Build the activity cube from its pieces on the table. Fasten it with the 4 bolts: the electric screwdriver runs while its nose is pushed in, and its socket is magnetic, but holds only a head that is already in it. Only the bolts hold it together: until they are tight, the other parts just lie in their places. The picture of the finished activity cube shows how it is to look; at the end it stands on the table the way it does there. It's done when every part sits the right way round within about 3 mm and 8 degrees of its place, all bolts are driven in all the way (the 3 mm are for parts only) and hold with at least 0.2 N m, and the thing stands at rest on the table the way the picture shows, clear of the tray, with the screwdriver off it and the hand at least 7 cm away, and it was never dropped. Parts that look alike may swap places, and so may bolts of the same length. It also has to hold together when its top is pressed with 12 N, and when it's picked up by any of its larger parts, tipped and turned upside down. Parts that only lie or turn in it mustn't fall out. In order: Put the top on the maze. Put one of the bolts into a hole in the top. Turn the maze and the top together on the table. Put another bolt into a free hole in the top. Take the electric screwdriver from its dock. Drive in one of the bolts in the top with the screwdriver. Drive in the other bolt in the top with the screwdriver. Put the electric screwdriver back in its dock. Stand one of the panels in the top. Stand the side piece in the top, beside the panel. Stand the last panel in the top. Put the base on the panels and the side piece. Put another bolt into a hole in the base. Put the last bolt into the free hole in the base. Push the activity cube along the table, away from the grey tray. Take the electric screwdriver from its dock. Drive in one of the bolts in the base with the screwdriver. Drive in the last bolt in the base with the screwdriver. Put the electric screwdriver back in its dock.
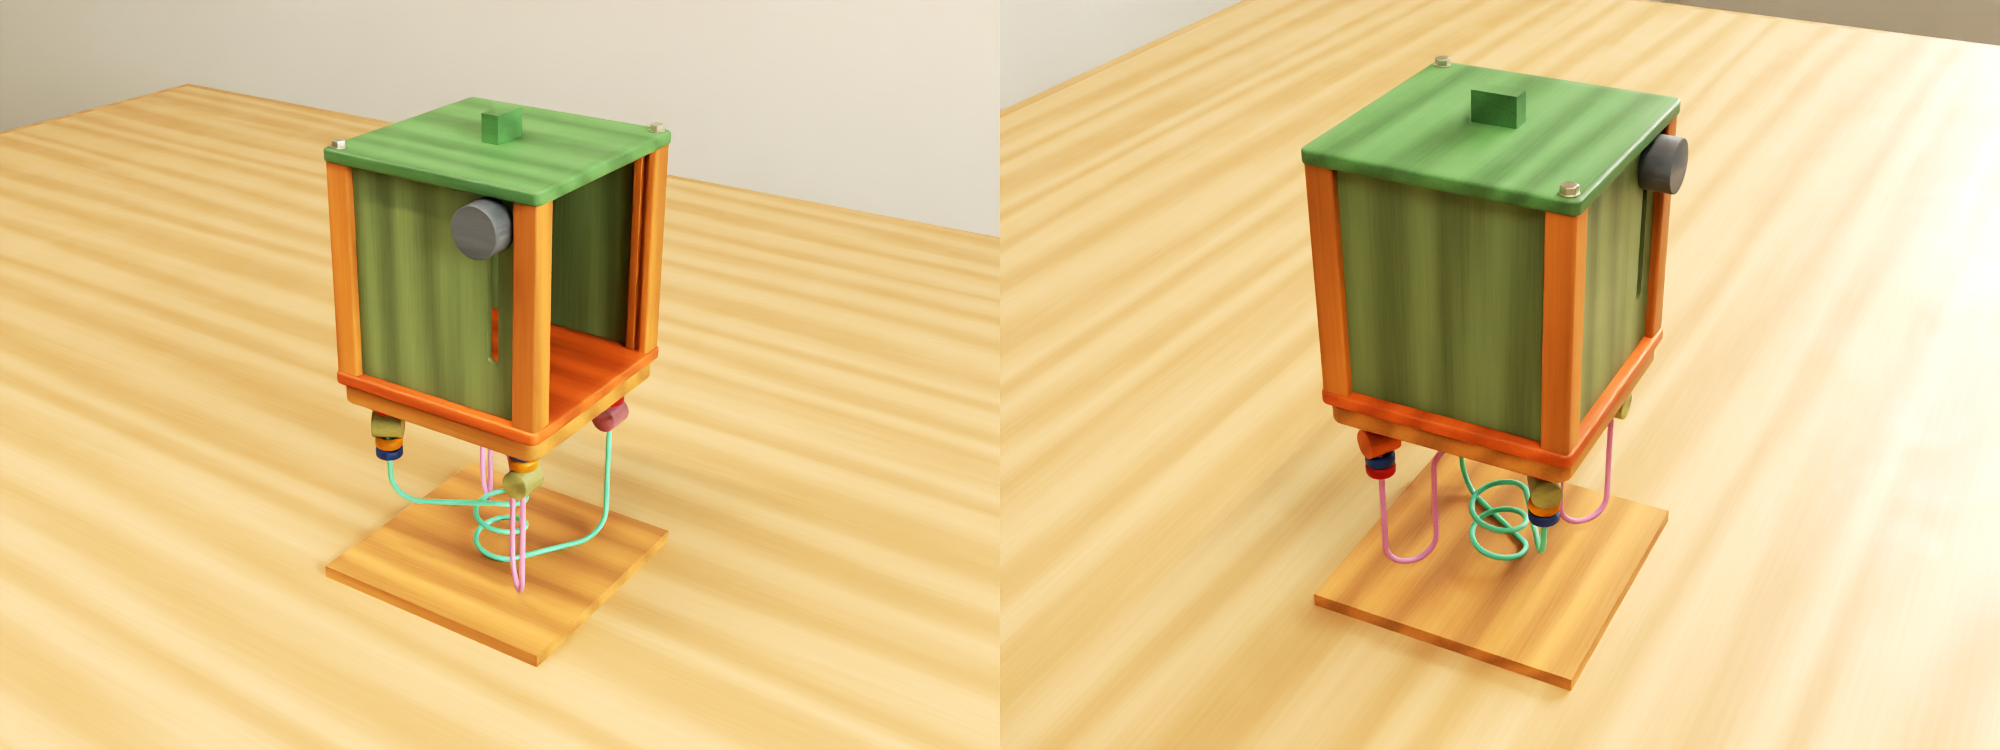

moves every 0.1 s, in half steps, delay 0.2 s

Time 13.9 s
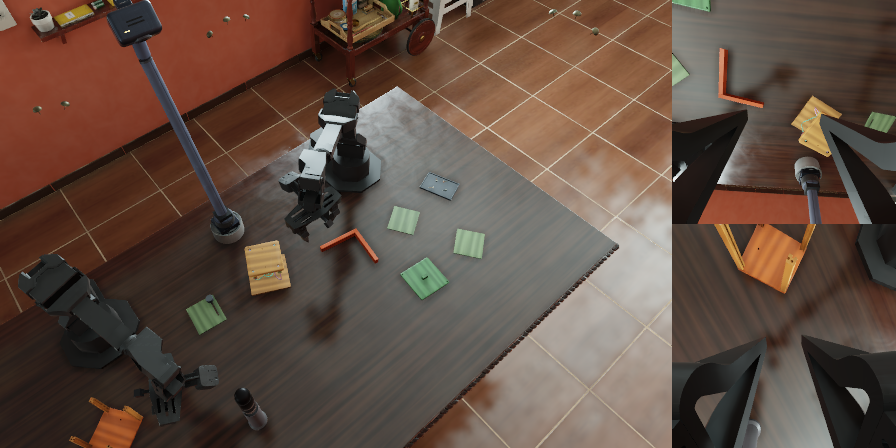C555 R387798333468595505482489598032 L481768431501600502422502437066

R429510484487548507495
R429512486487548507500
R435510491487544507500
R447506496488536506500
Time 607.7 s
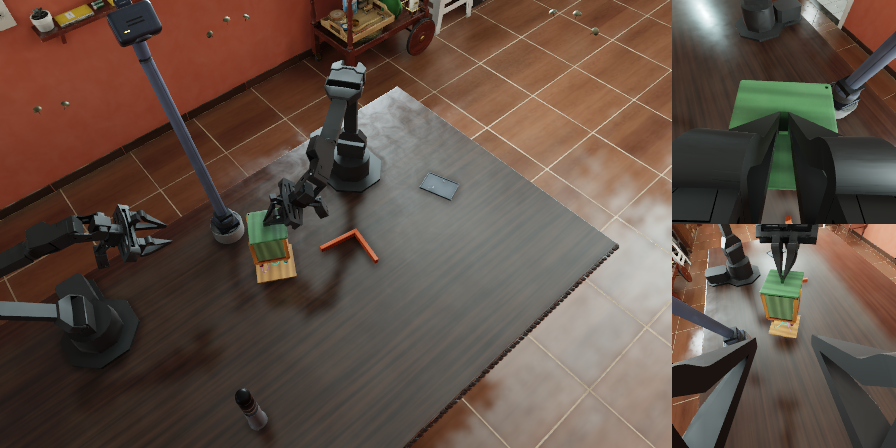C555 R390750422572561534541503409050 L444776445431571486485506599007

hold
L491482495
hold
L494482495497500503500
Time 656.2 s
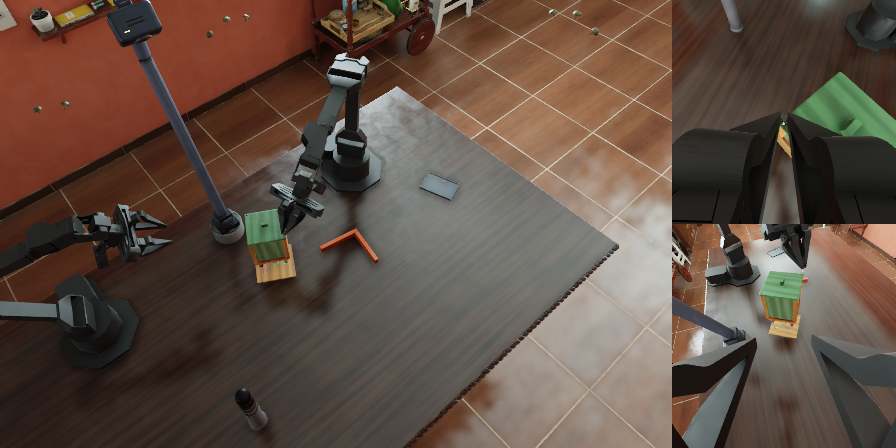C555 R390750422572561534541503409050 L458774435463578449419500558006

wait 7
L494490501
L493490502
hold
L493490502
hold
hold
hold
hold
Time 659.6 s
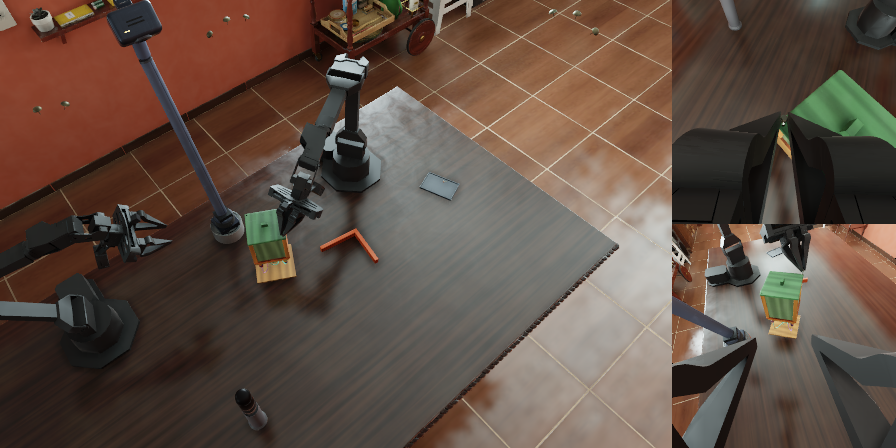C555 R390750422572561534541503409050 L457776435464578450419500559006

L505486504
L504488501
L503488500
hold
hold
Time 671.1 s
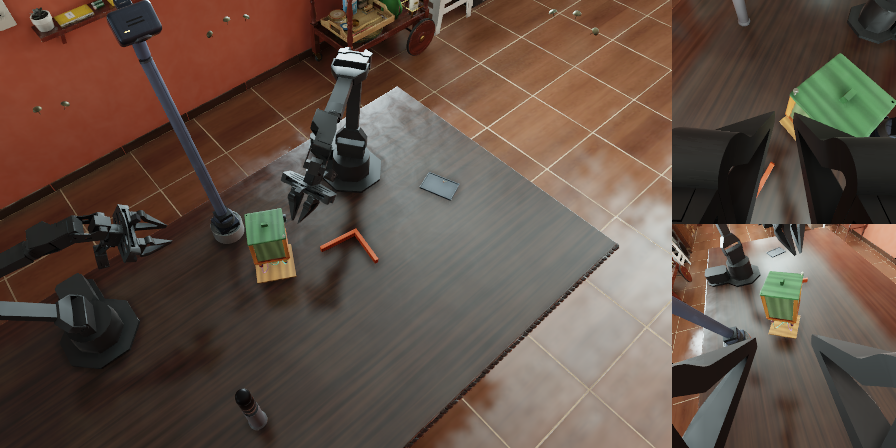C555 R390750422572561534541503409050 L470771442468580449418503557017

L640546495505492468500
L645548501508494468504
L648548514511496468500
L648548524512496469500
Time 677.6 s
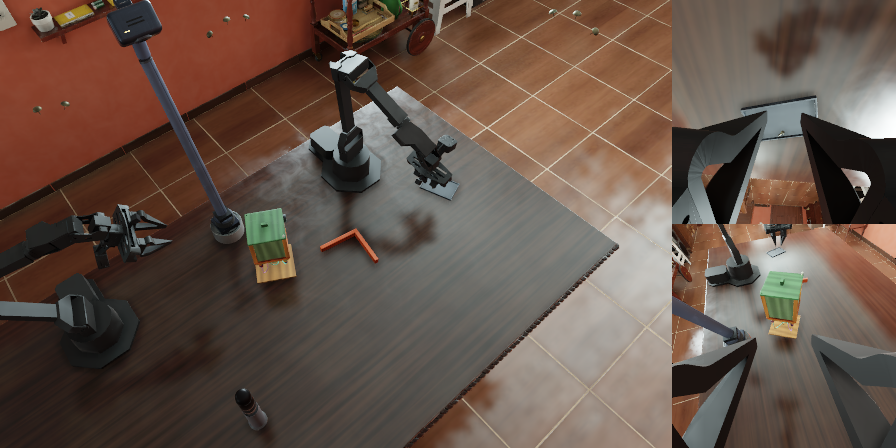C555 R390750422572561534541503409050 L570814509523595520435500576033

L555486550512528466492
L549486545514532467500
L544486538514534470500
L537488530514538473500
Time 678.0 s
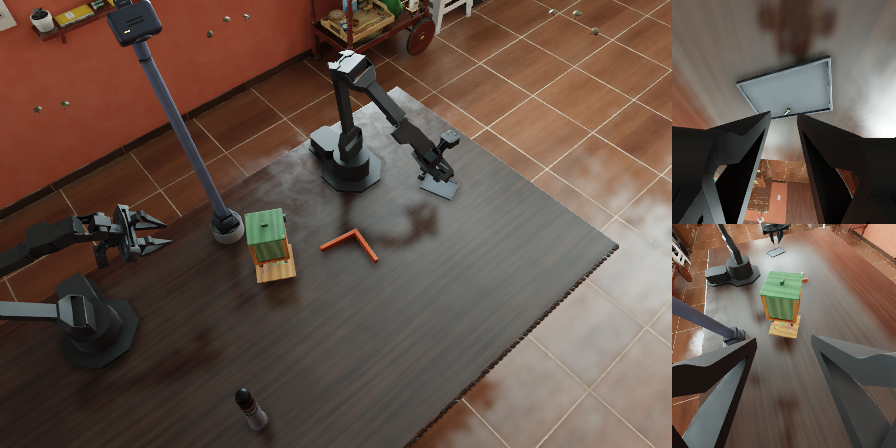C555 R390750422572561534541503409050 L579814517541589523445503584024

L531490522513540477497
L523492516512542479507
L517504511512540482500
L509524505510536488500
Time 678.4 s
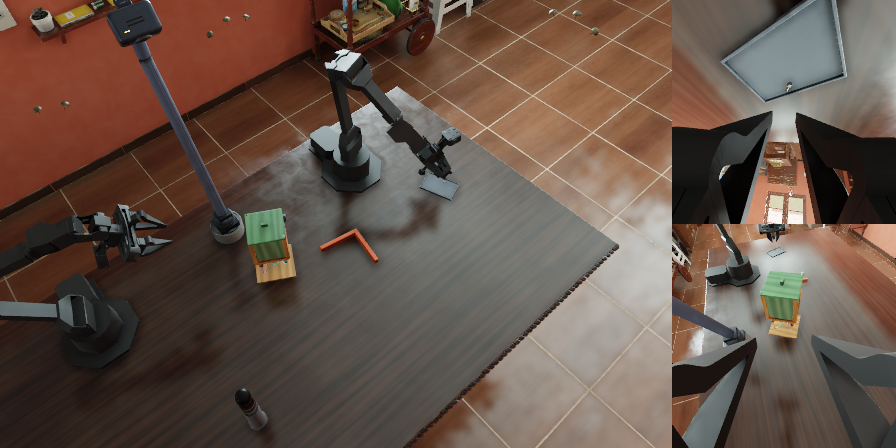C555 R390750422572561534541503409050 L584814521556581520464502593021

L504536498508526493500
L500542497
L500532497504510498503
L501518498
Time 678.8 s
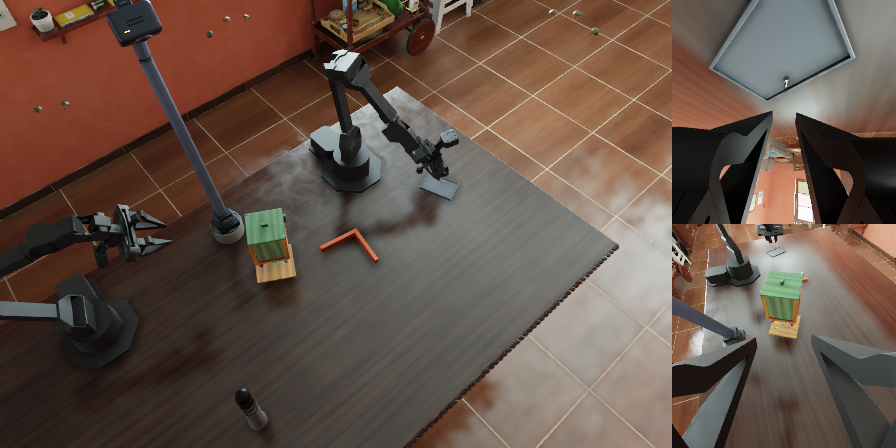C555 R390750422572561534541503409050 L585817522563576514480499598021

L501506498501504498496
hold
hold
hold
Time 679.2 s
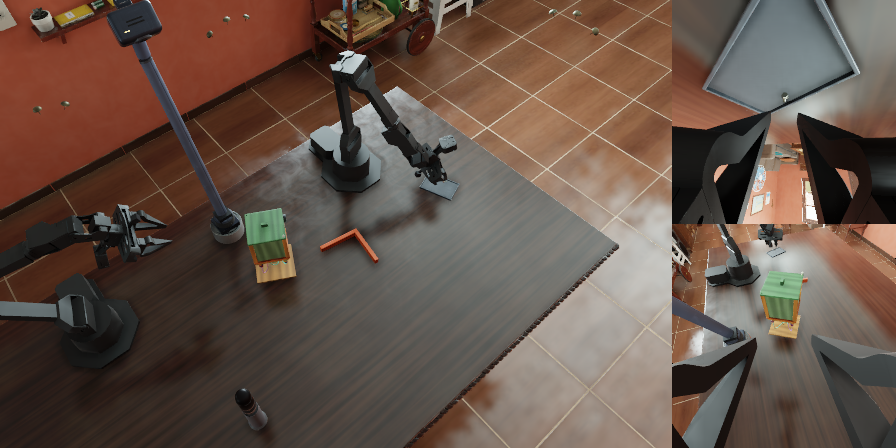C555 R390750422572561534541503409050 L585821522564576513484497599020

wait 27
L503498500500500500497
L504504501501502498500
L504510501501506498497
L504514501
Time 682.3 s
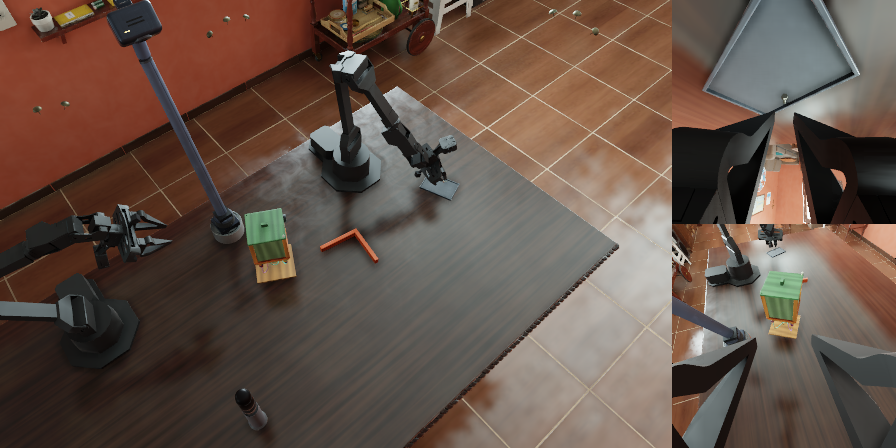C555 R390750422572561534541503409050 L585822522564576513484497599017

L502516501500508500500
L502512501
hold
hold
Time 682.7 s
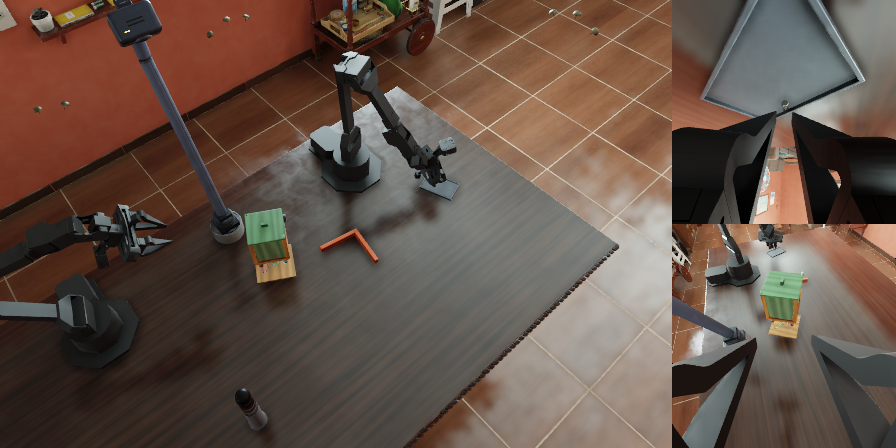C555 R390750422572561534541503409050 L585824522564576510488497599014

hold
hold
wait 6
L500502503
L500504503
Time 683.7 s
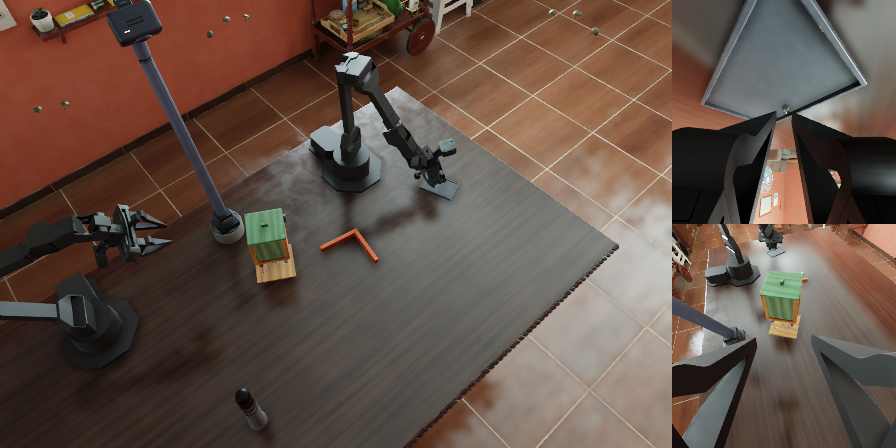C555 R390750422572561534541503409050 L585825521564576510489497599014

L500506503
L500508503
L502508504
L502508504
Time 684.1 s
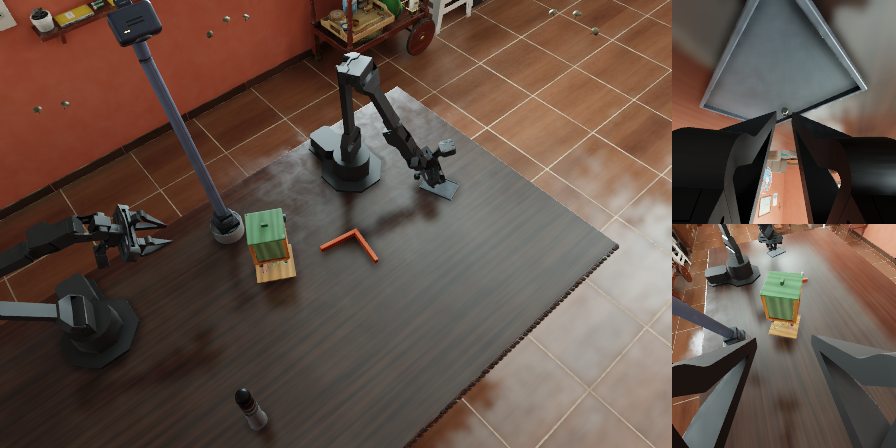C555 R390750422572561534541503409050 L585826522564576510488497599014

L503508505
L503506505
L503504505
hold
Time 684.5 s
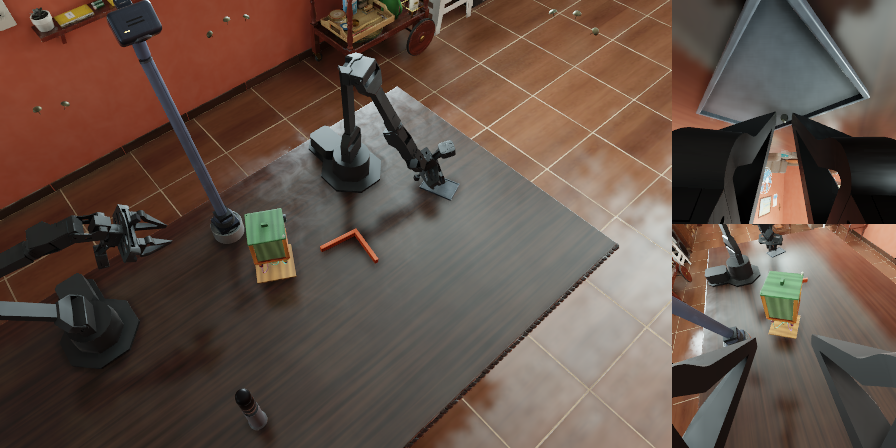C555 R390750422572561534541503409050 L585827522564576510489497599014

hold
hold
hold
hold
hold
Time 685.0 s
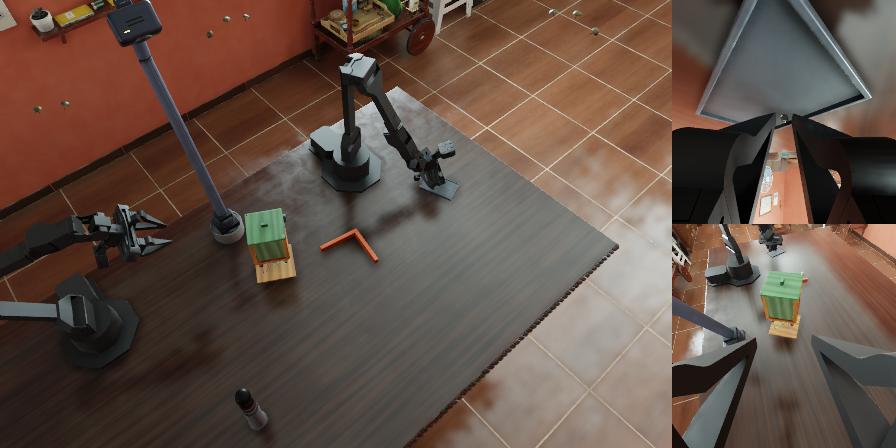C555 R390750422572561534541503409050 L585827522565576509489497599014

L502502504500498500486
hold
hold
hold
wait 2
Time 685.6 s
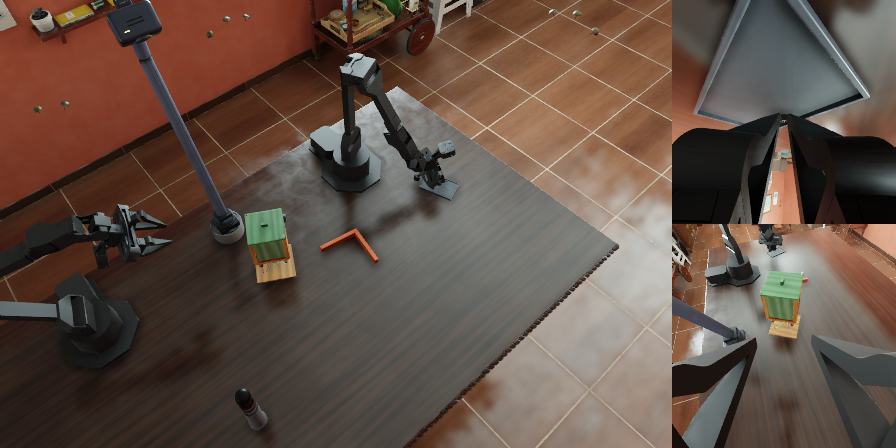C555 R390750422572561534541503409050 L585827522565576510489497599006

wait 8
L506492499498500499500
L510478498498500496500
L511462496
L512446494499500494500
L512440494498498493500
L511446493
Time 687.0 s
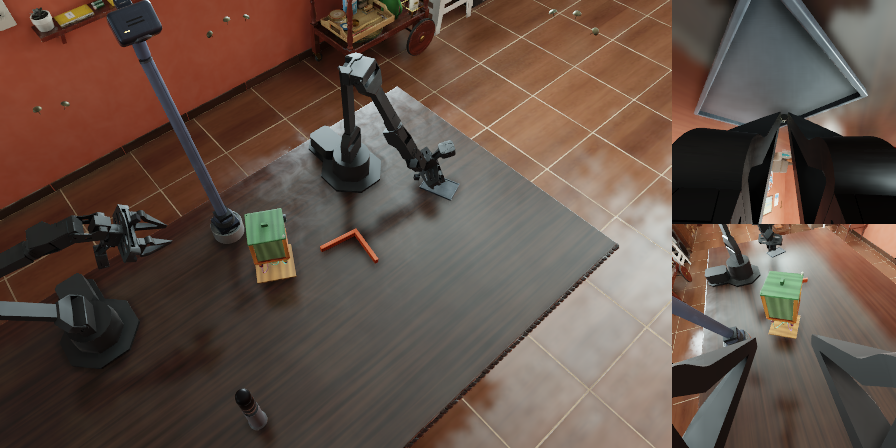C555 R390750422572561534541503409050 L585826522564576510490495599006

L509458492
hold
hold
hold
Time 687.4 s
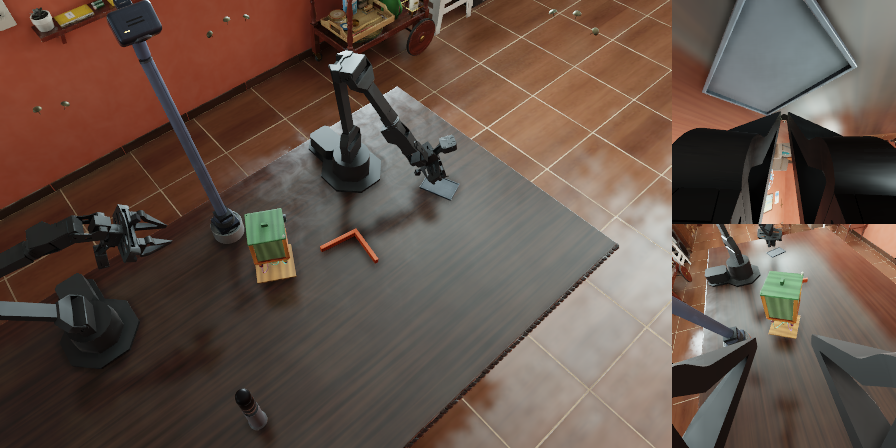C555 R390750422572561534541503409050 L585821522565576511489495599006

hold
hold
hold
hold
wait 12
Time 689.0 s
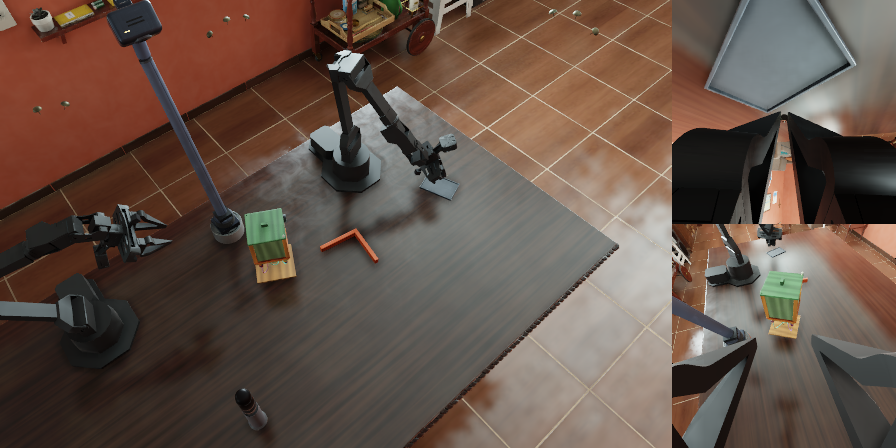C555 R390750422572561534541503409050 L585820522564576511488496599006

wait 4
L509476479498502493500
L505464458495502491500
L500444433487498487500
L492426411480492484500
L473410399473484486500
L451404391468478492500
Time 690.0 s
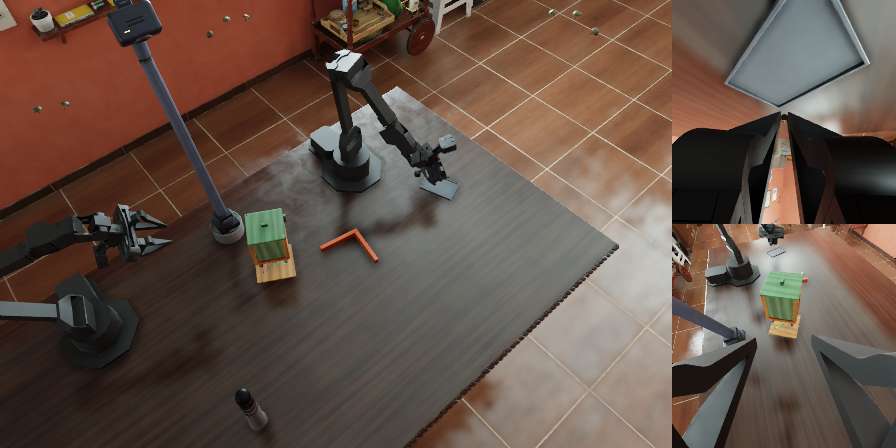C555 R390750422572561534541503409050 L584815515567574509487500599006

L426408397466476501500
L408418408464476510500
L393428419465478518500
L380434429467482525500
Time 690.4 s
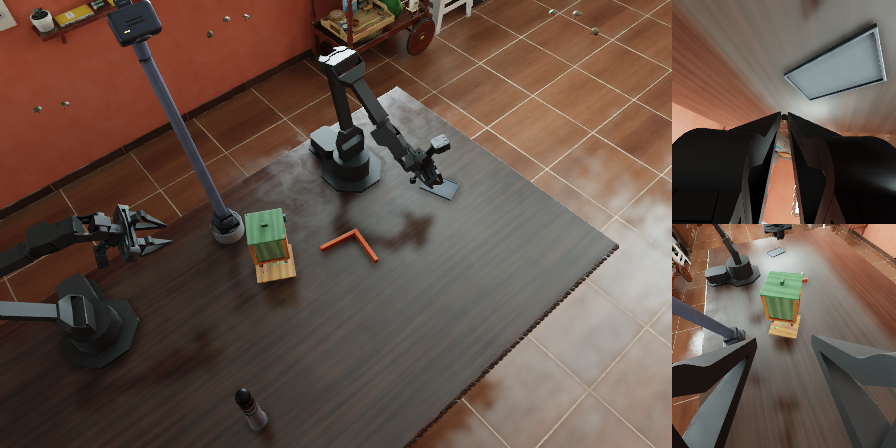C555 R390750422572561534541503409050 L576805501567574506477513596006

L372440436472488529500
L364446442474492533500
L361450447477498535500
L359452448478502536500
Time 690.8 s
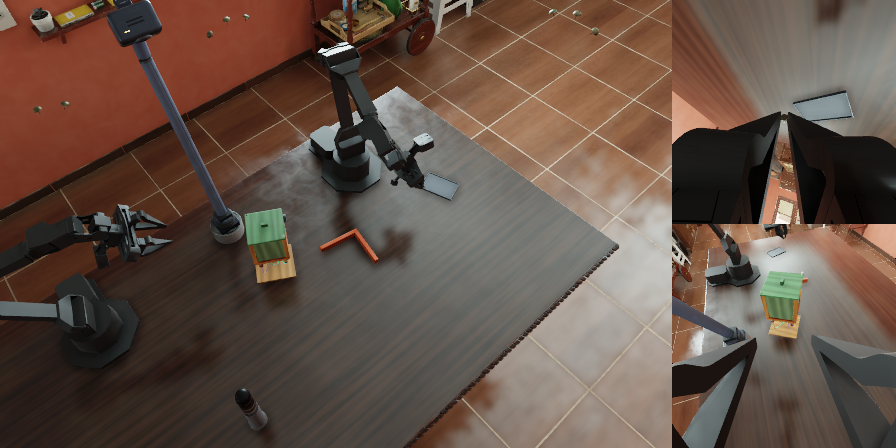C555 R390750422572561534541503409050 L554796490554584500464523591006

L358450450480504538500
L357448451480506538500
L357444454481508539500
L357444457481508539500
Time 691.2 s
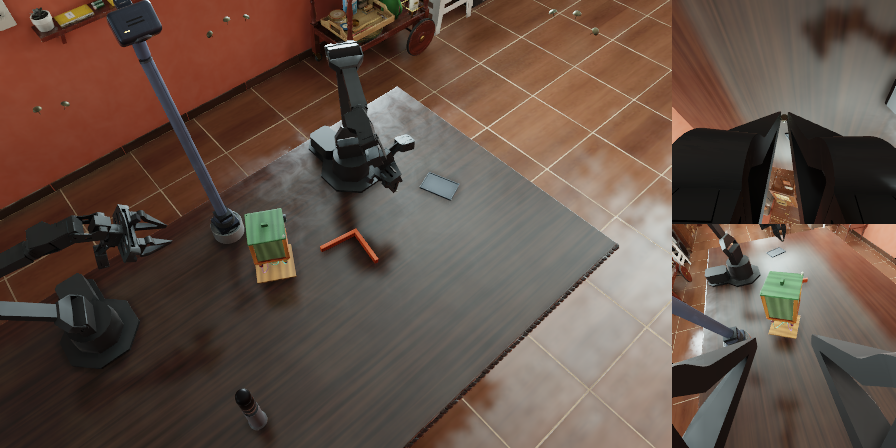C555 R390750422572561534541503409050 L532791483536593492461523589006

L356444459483508540500
L355444460484508539500
L353442459486508537500
L355442457484506536500
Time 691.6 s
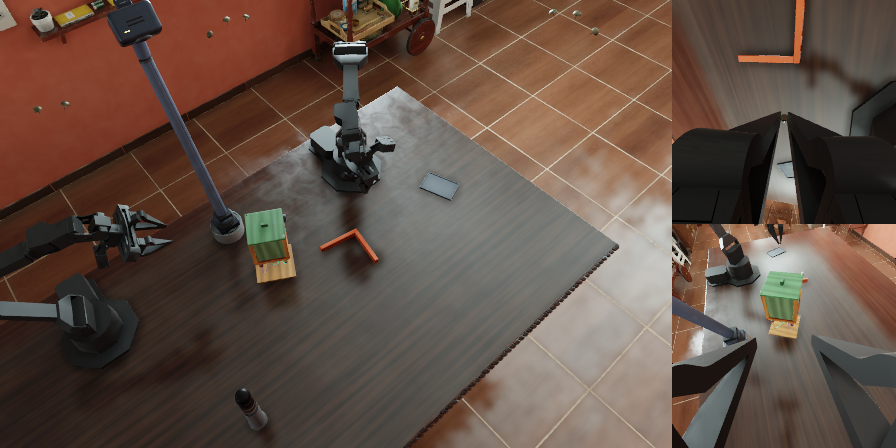C555 R390750422572561534541503409050 L513785478518597484459522589006

L356442453484502536500
L356442449483500537500
L355444447484496536500
L353446446484494536500
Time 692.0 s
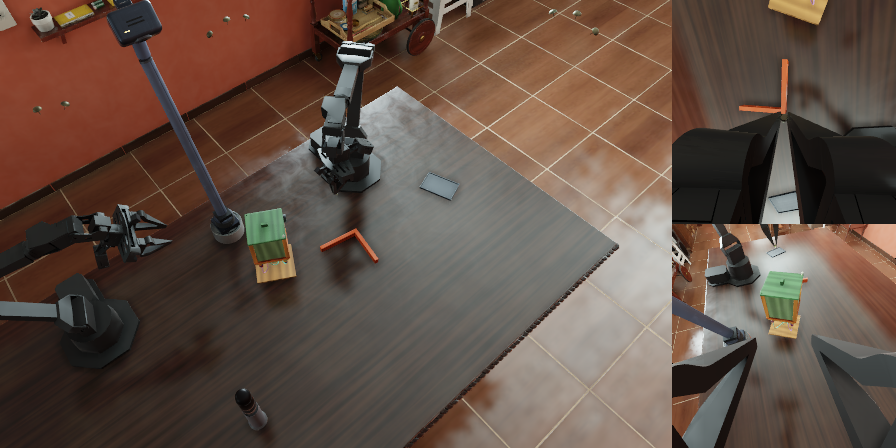C555 R390750422572561534541503409050 L490778472499598478457519588006

L351448452484494536500
L349450458486494537500
L350448466490492538500
L350448472491492539500
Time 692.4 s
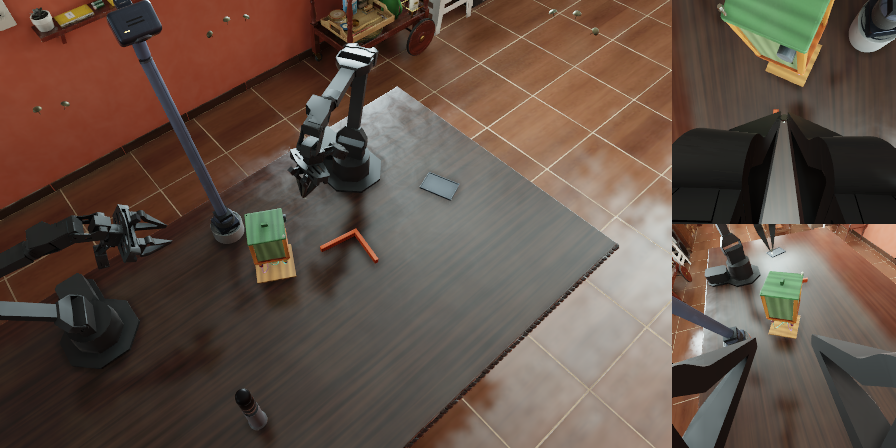C555 R390750422572561534541503409050 L468772465482594471451516585006

L358452478496492537500
L367460483495492535500
L390474481497494529500
L416490476496494520500
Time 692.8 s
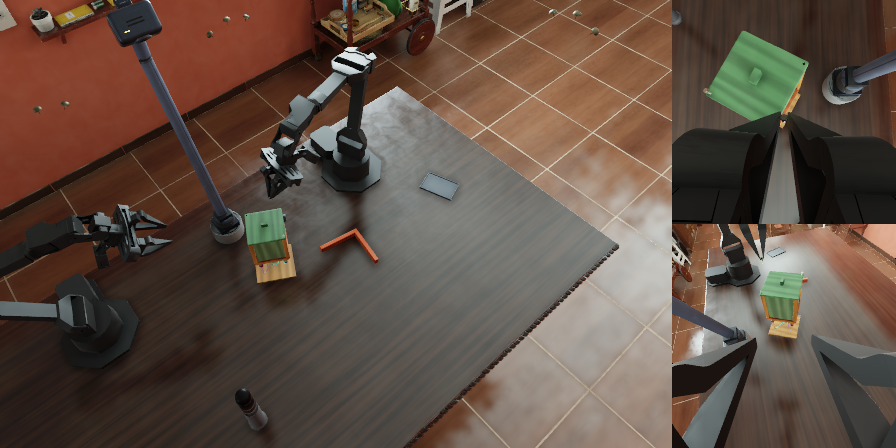C555 R390750422572561534541503409050 L444767460465588468443507582006

L441502471
L458510469
L467510471495498506500
L472508475
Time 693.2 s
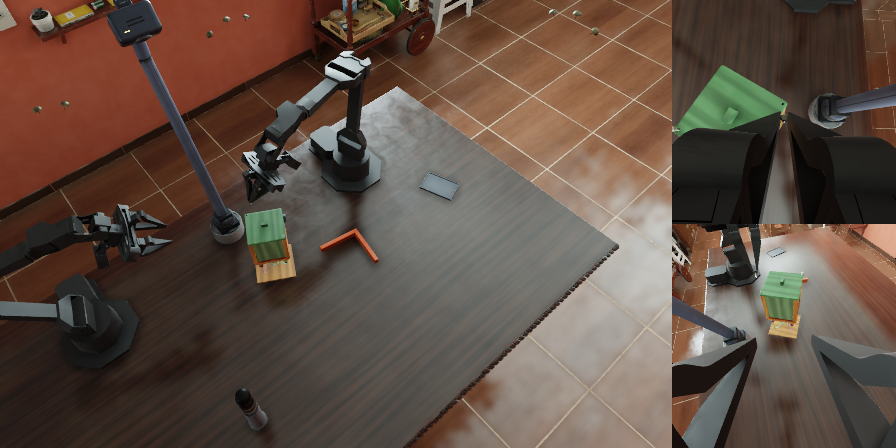C555 R390750422572561534541503409050 L434769457460586467441503580006

L477500481
L483492489
hold
hold
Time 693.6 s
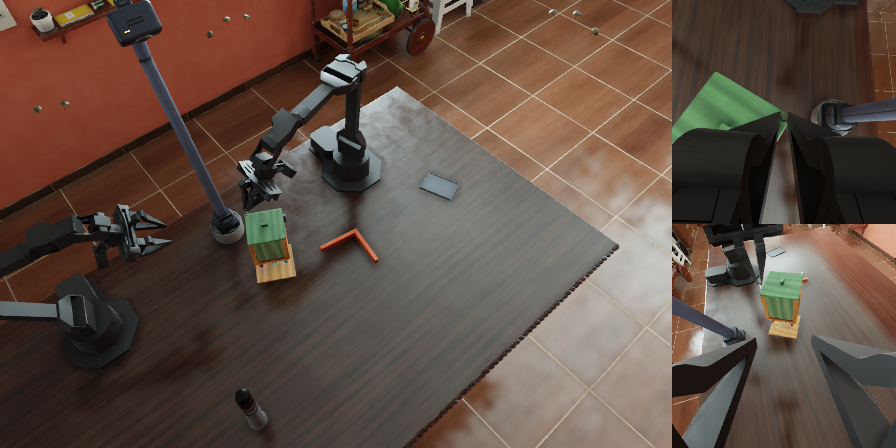C555 R390750422572561534541503409050 L431773454460585467440503580006

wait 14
L493482499
L495486503
L496490505
L497492507
L497492507
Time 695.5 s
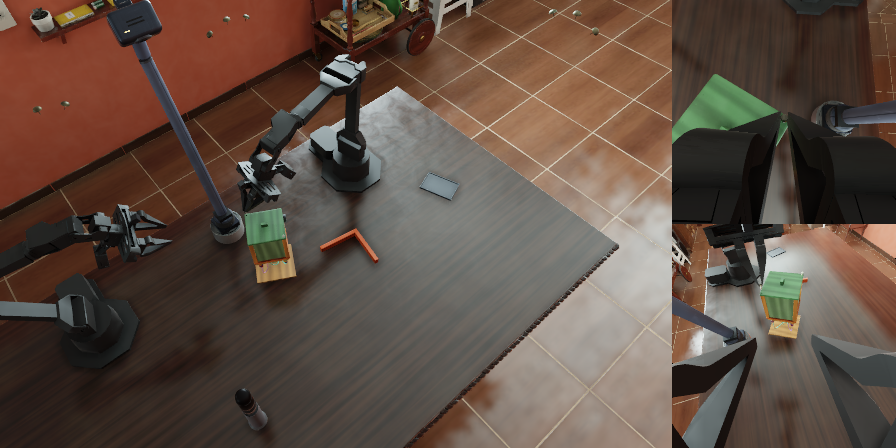C555 R390750422572561534541503409050 L431773454459585467440503580006

L496486505
hold
hold
hold
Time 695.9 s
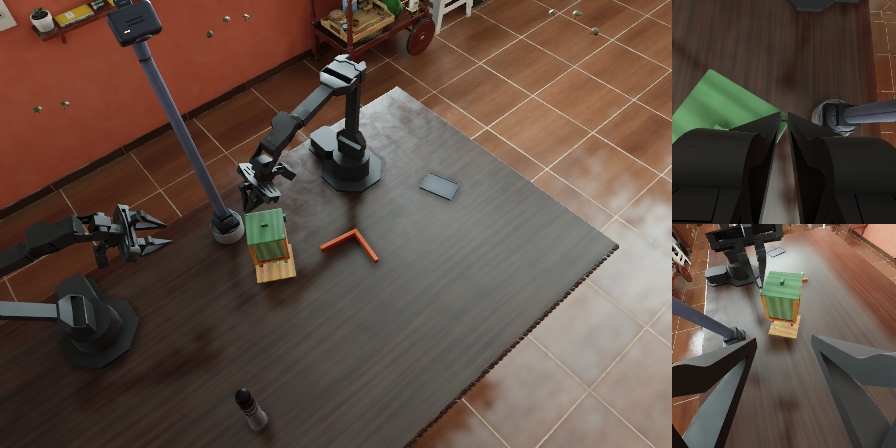C555 R390750422572561534541503409050 L431775454460585467440503580006

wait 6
L495482503
L495484503
L495488503
L495488503
L493486502
L488484498
L487484497
L487484494
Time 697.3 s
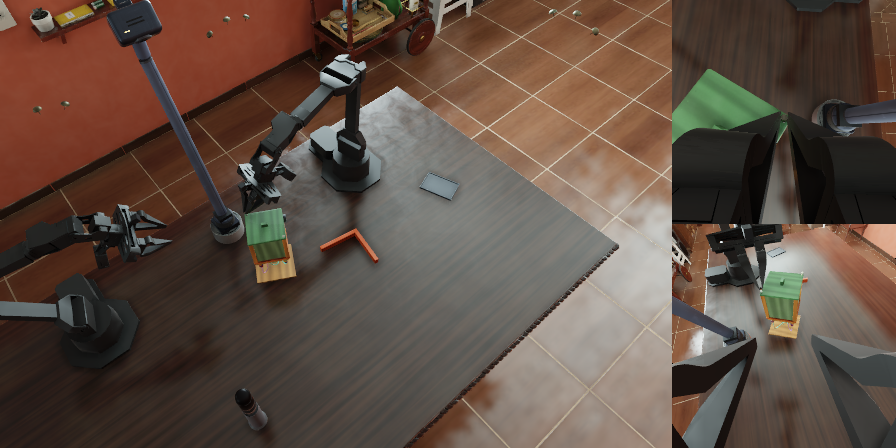C555 R390750422572561534541503409050 L431775454459585467440503580006

L487484494
hold
L491480498
L496480502
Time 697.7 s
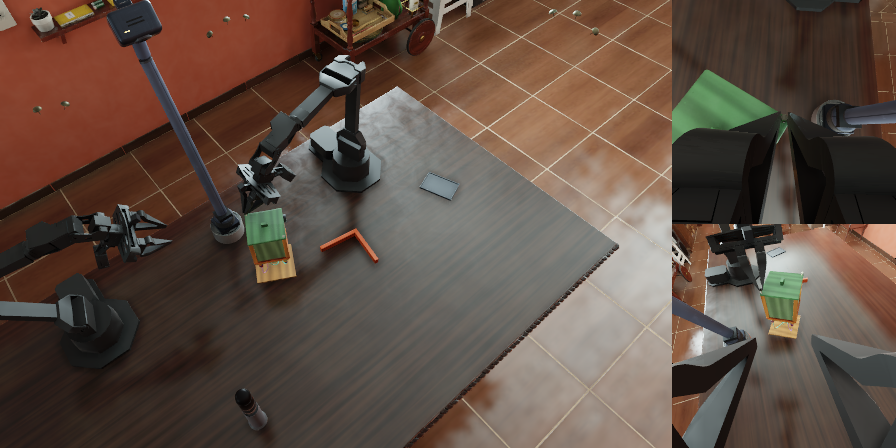C555 R390750422572561534541503409050 L430776454460585467440503580006

L499482504
hold
hold
L499480502
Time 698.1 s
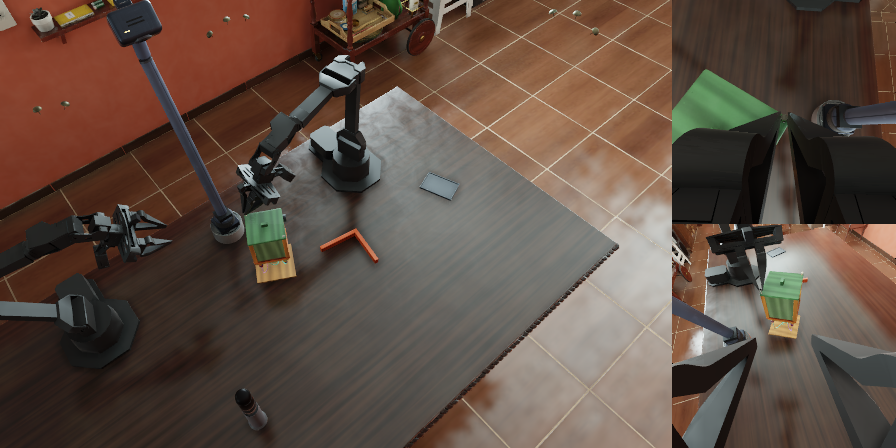C555 R390750422572561534541503409050 L430776454460585467440503580006

hold
hold
hold
hold
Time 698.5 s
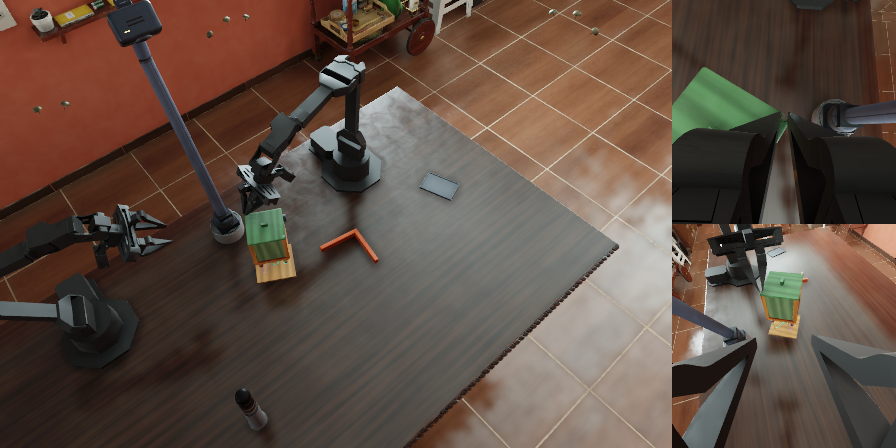C555 R390750422572561534541503409050 L430777454460585467440502580006

hold
hold
hold
hold
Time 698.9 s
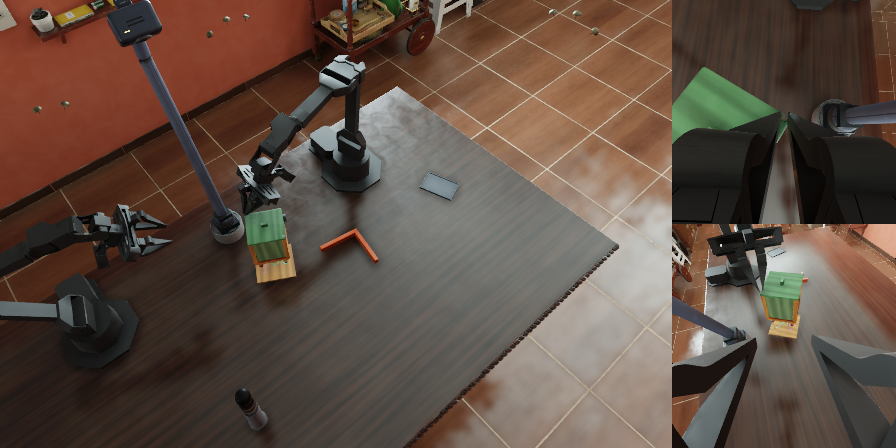C555 R390750422572561534541503409050 L430777454460585467440502580006

L499478502495500503514
L499478502495500503507
hold
hold
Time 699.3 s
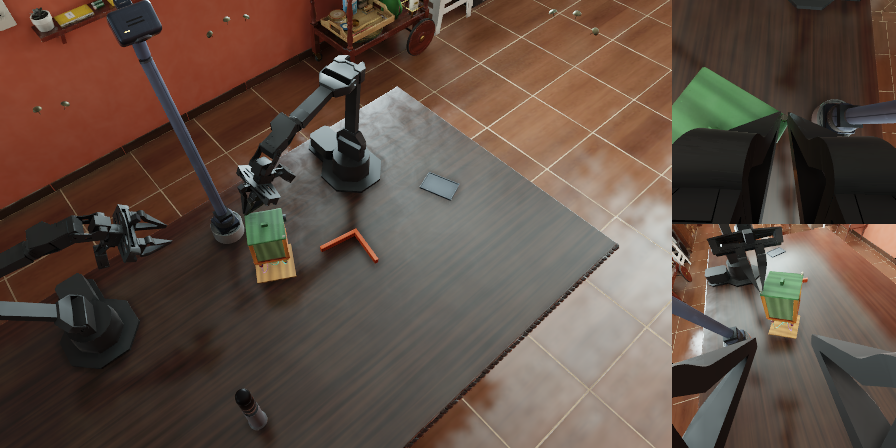C555 R390750422572561534541503409050 L430777454460585467440503580011

hold
hold
hold
hold
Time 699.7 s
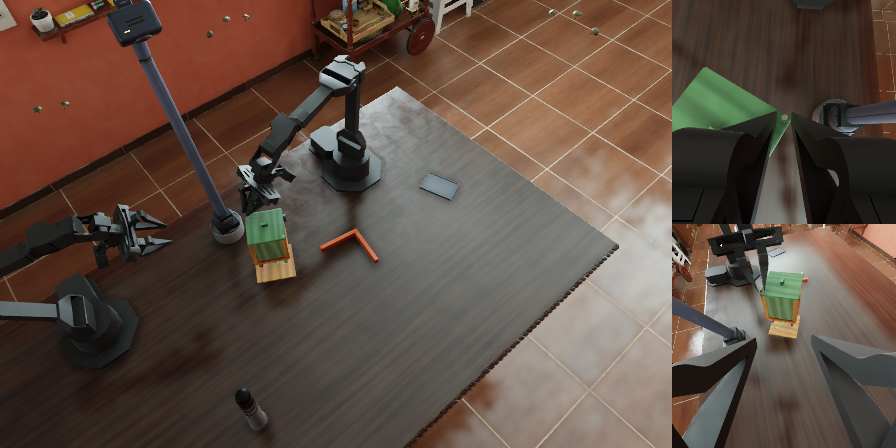C555 R390750422572561534541503409050 L430777454460585467440503580013

hold
hold
hold
hold
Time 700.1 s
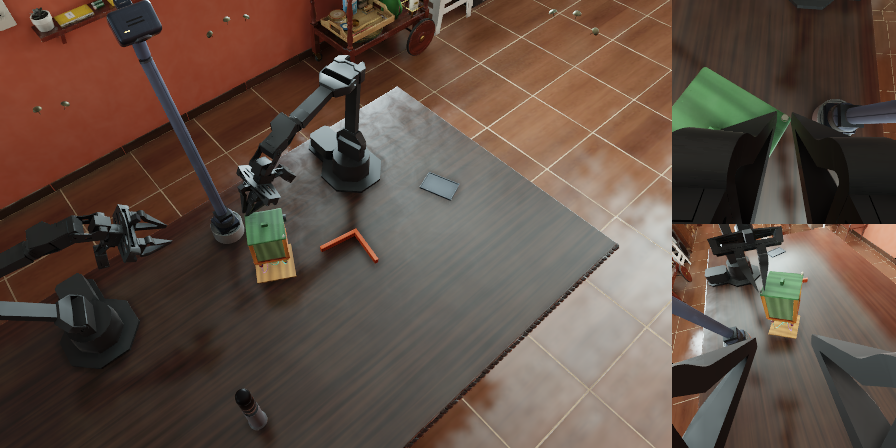C555 R390750422572561534541503409050 L430777454460585467440503580013

hold
L499472502495500506500
L503458500494498508500
L512450504
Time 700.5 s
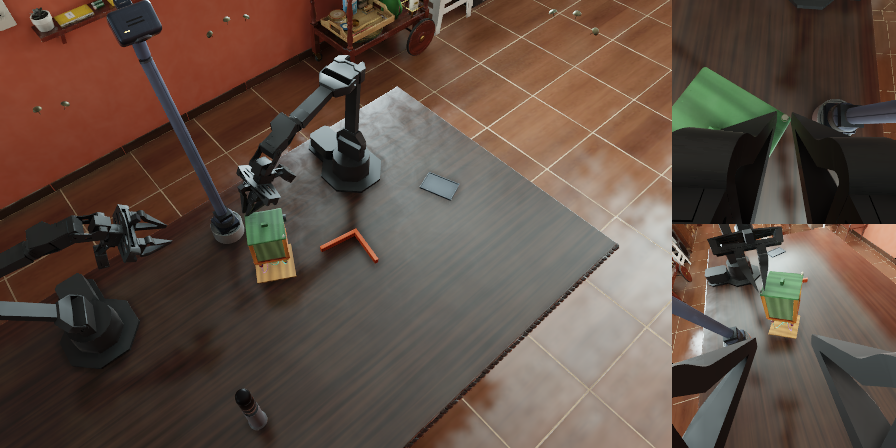C555 R390750422572561534541503409050 L430777454460585467440503580013

L524448514493498505500
L535448520495498503500
L540452527
L537458527496500502500
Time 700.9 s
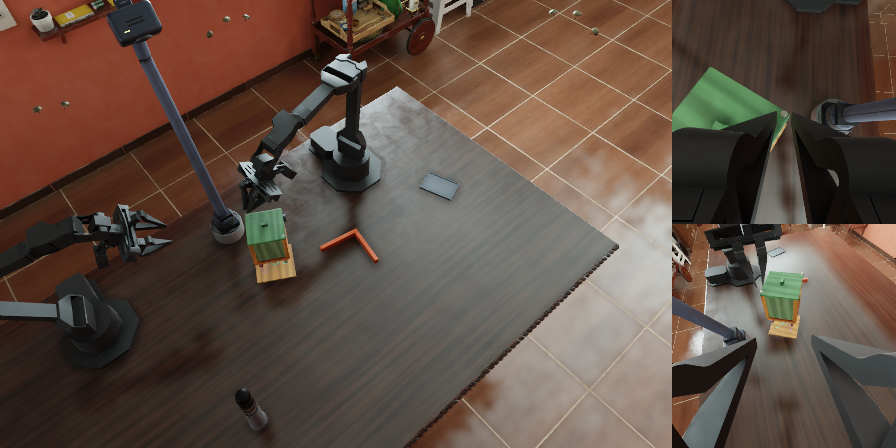C555 R390750422572561534541503409050 L432773456459585466440503580013

L530460524
L520466516
L512472510
hold
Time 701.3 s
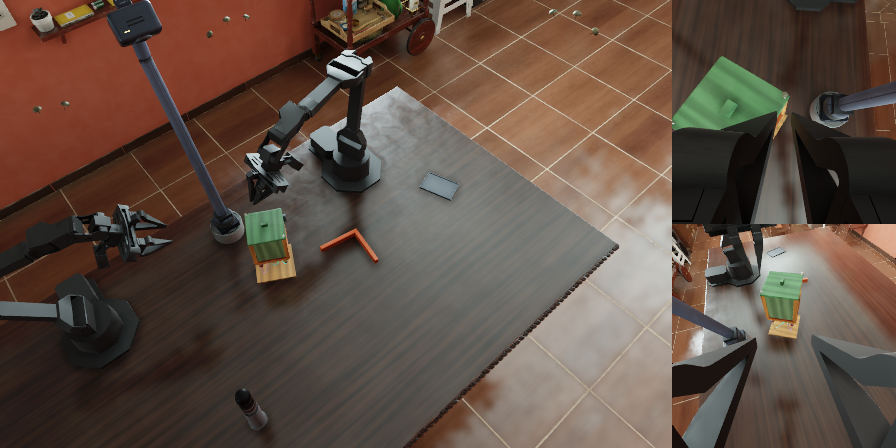C555 R390750422572561534541503409050 L437770460460585466440503580013

L506480502
hold
hold
hold
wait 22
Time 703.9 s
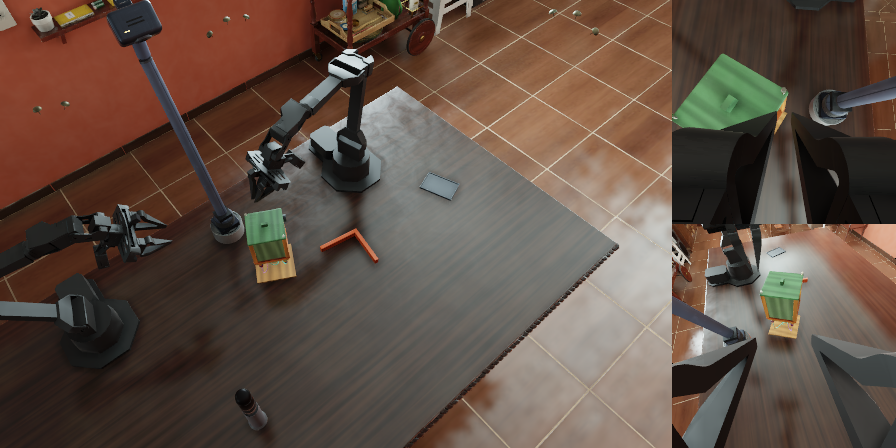C555 R390750422572561534541503409050 L437769460460585467440503580013

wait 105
R506498487500504500500 L495480503495500509504
R510514462497512507500 L481480511496496517500
R512532428492520514500 L465480518496492527500
R507544393488526521500 L453478524497486536500
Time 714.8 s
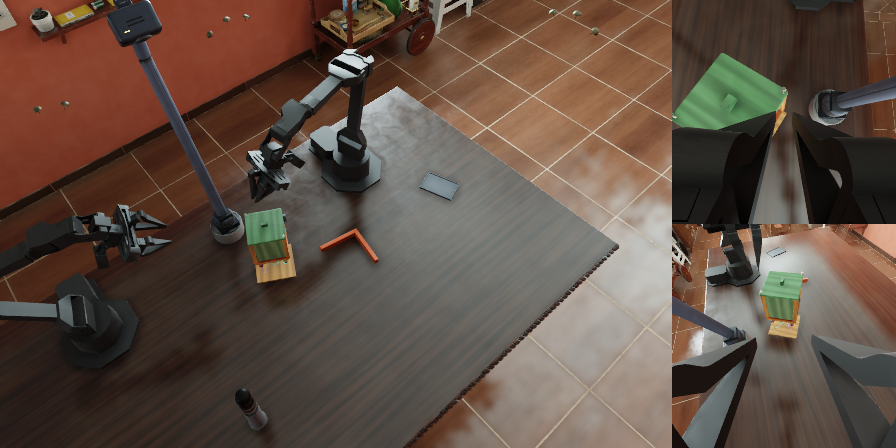C555 R390750421572561533540503408050 L437770461458584467439502580017

R491546374486524527500 L446476529498482544500
R473542371489520532500 L449476528501478547500
R456536382495512532500 L456474526501476547504
R445528402503502528500 L463472524502476548500
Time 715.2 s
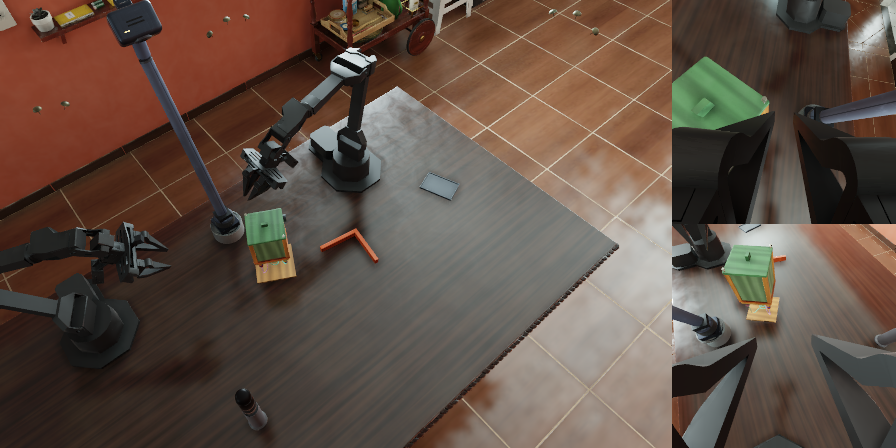C555 R390757403566573519528499404050 L430769464446576463433489573017

R442514425509496520500 L467472522502476548503
R441500445514490511500 L472472521504476549500
R445486460517484498500 L478474521505476548500
R450472470517480485500 L482474522506476546500
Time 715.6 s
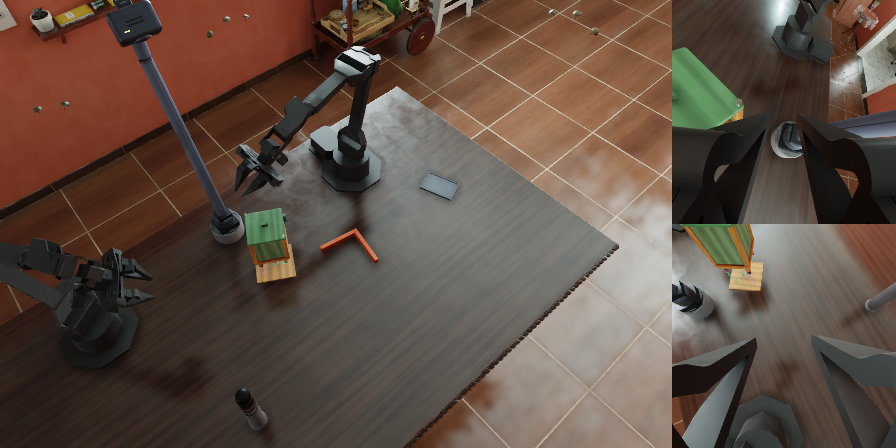C555 R381762389555581521529504404050 L424768467435563457428470563024

R458460479514478473500 L487474520506474546504
R465450490509474463500 L492474519509474546500
R474446500504472460500 L496474517509474546500
R482450509501472460500 L500474516509474546500
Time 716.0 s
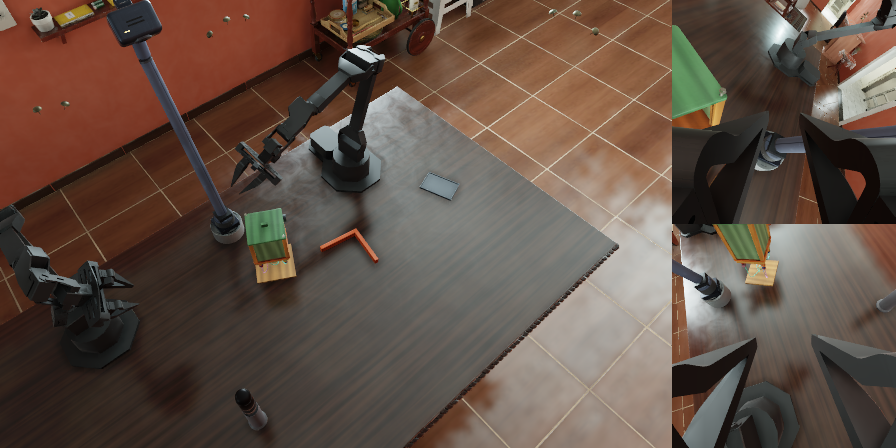C555 R374759384557575532540508409050 L422768469430552451429452552028

R492460514499476469500 L504478511509474546504
R497472516499482479500 L507482508510472544500
R502484514 L509490505513472541500
R501490508499494494500 L510502500514472540500
